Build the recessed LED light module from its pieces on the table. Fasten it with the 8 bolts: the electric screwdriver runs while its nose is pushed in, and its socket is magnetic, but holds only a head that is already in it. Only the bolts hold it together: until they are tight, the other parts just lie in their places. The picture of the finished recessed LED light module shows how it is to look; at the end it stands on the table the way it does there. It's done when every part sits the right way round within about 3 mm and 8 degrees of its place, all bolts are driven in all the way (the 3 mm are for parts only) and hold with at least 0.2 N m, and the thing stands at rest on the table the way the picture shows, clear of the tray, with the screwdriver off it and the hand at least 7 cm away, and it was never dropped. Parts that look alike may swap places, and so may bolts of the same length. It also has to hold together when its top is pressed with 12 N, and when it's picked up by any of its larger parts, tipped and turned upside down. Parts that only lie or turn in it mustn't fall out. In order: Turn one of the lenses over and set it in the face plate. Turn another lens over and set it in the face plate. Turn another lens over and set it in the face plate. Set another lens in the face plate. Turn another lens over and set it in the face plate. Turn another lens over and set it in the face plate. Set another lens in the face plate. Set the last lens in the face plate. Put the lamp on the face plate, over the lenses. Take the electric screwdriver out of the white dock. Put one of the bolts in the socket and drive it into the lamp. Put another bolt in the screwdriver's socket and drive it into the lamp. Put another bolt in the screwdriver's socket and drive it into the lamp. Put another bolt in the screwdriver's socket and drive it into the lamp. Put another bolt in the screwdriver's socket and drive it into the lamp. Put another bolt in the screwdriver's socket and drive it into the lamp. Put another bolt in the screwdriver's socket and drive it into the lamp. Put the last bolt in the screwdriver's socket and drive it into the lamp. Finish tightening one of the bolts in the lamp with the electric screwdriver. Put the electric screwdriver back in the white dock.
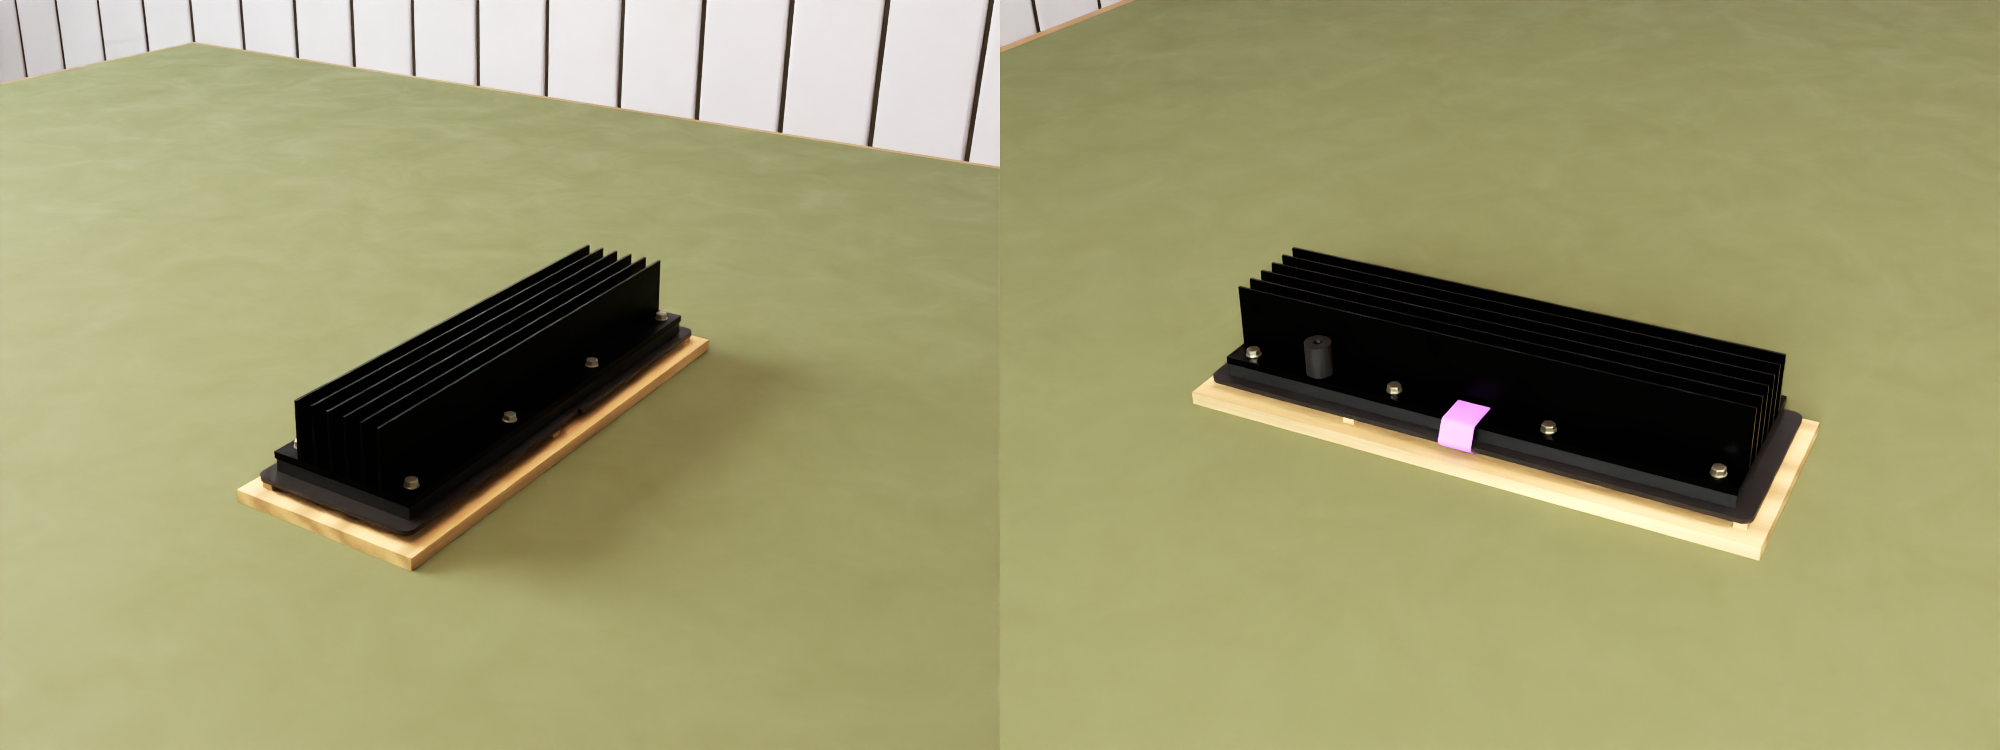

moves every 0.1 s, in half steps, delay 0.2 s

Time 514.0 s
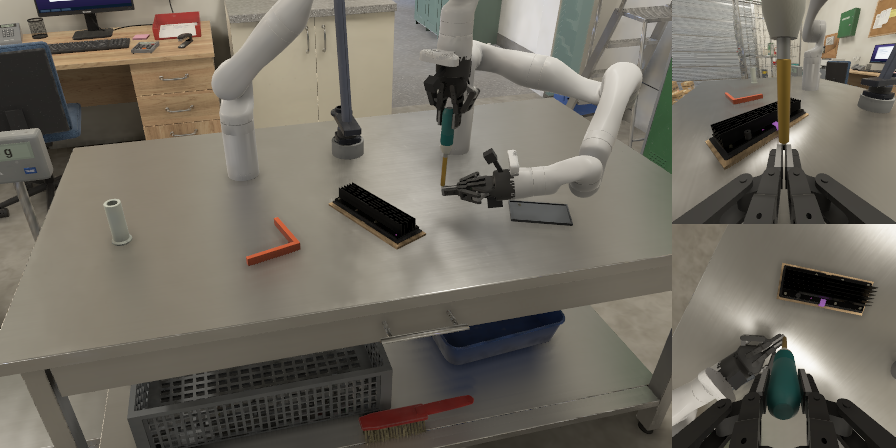C533 R562630561501600500425501567031e503550613 L566677561403518517518500598002e682629608

R499502498502476499500
hold
R500502500500508500500
R500502500497530499500
R500500500499536498500
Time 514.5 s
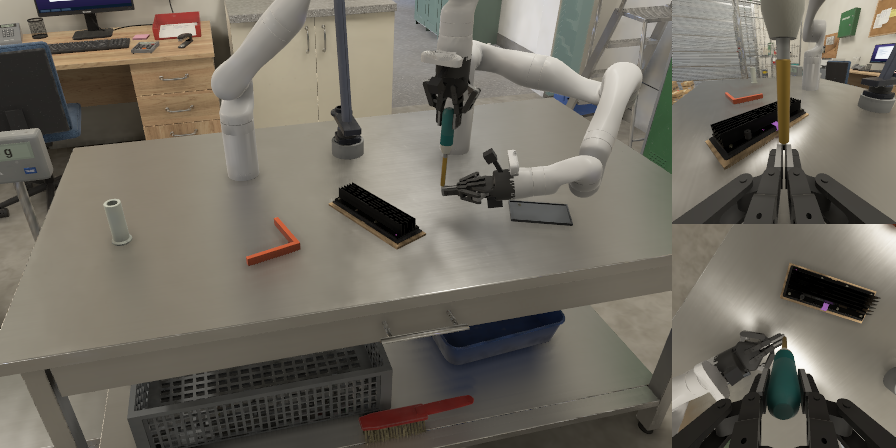C533 R562630561501600500419500558031e502549611 L566676561403518517518500598002e682629608

R500502500500530500500
R500502500500504500500
R500502500500480500500
R500502500500478500500
hold
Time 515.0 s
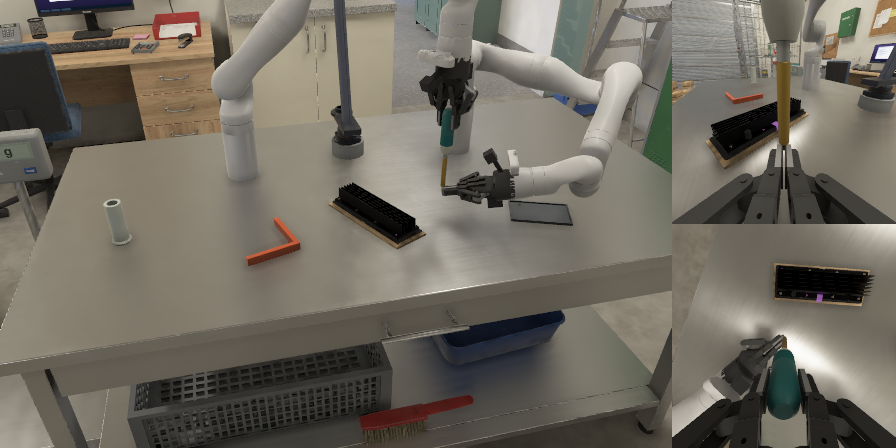C533 R562630561501600500432501574031e503550612 L566677561403518517518500598002e682629608

hold
hold
Re488490488
hold
L500498500501500502514
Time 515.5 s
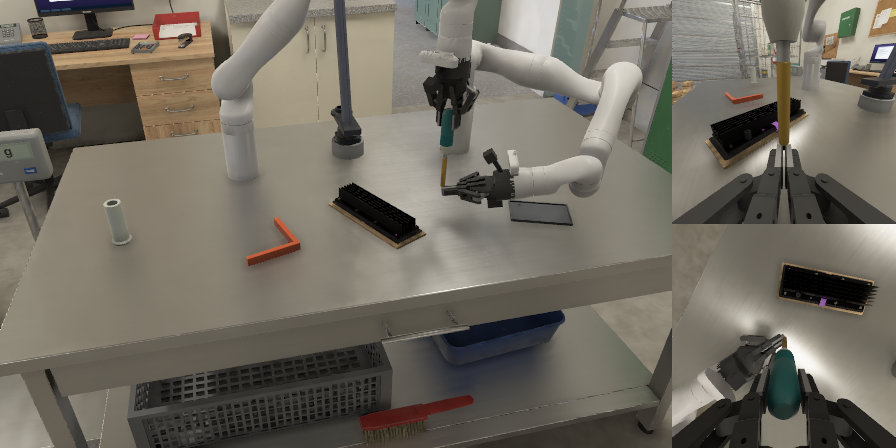C533 R562630561501600500426501567031e501549611 L566677561403518517518500598002e682629608

L500498500501500502512
hold
L500500500
hold
R500490500
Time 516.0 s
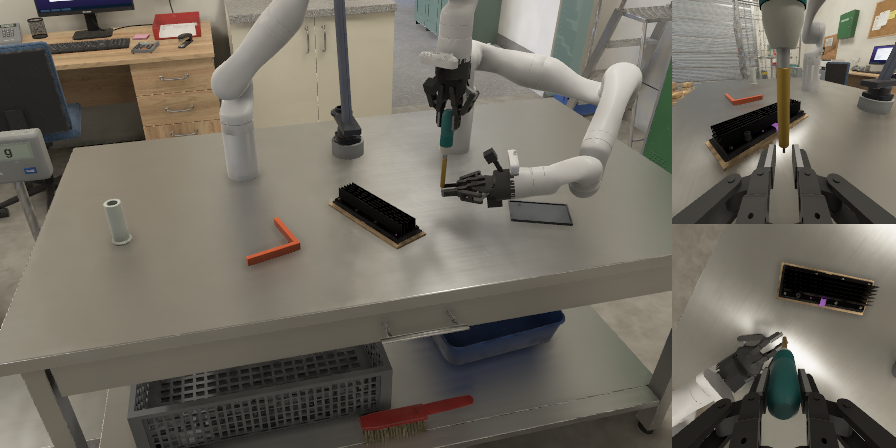C533 R562631561501600500426500567031e501548610 L566676561403518518518500598018e682629608

R500486500
R502484499
R502486499
R500490500
hold
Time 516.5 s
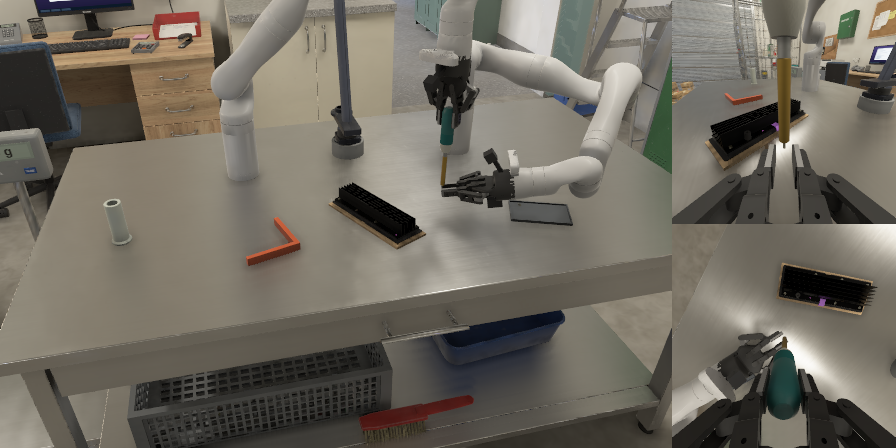C533 R562629561501600500426501567031e501548610 L566676561403518517518500598018e682630608

hold
hold
hold
hold
hold
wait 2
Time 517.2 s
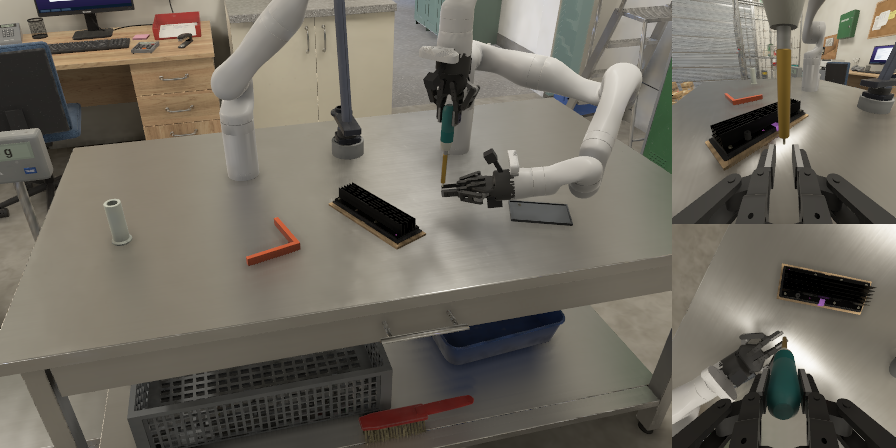C533 R562628561501600500426501567031e500548610 L566676561403518517518500598018e682630608

hold
R499498498 L502500499
R496490495 L511498499499498498500
R488484488500502500500 L524498500499498494500
R469486468500504500500 L540498501496492478500
R447498445500508500500 L547500502495486461500
R429506430500510500500 L552502506496480449500
